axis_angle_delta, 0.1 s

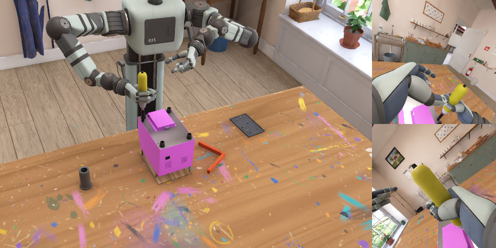R 543 -161 326, 29 96 4, 96 -29 1, 0, tips 11 44 99, 18 42 105, 3 37 103, -9 36 99. L 534 -97 422, -2 -94 -34, -100 2 0, 35, tips 12 -6 104, 13 -71 105, 5 -36 62, -9 -34 55. Base. Camera 1753 -579 1218, -71 32 -63, 37 93 7

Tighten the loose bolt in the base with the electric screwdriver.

right position: 0.0 0.0 0.1; rotation: -0.97 0.18 0.16 0.3; gripper: 0.0; thumb: 0.6 2.2 -1.4; index: -0.2 -2.0 -1.1; middle: 0.2 -0.5 -0.3; ring: 0.0 0.0 0.0
left position: 0.0 0.0 0.0; gripper: 3.5; thumb: 0.0 0.0 0.0; index: 0.0 -0.1 0.0; middle: 0.0 0.0 0.0; ring: 0.0 0.0 0.0
base: 0.0 0.0 0.0
